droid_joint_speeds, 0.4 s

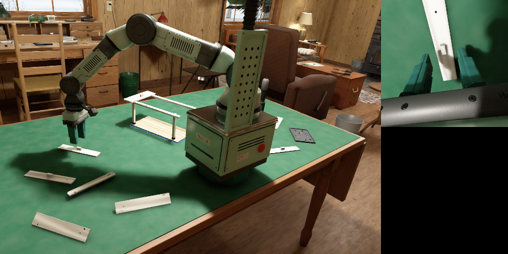R joints -44 67 8 69 -10 44 16, 406 416 822, 0 0 -100, -61 79 0, 42. Camera -661 738 1392, 69 -58 -42, -61 -79 8

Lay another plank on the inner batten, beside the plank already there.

[0.00, 0.07, -0.01, -0.01, -0.01, -0.06, 0.00, 0.76]
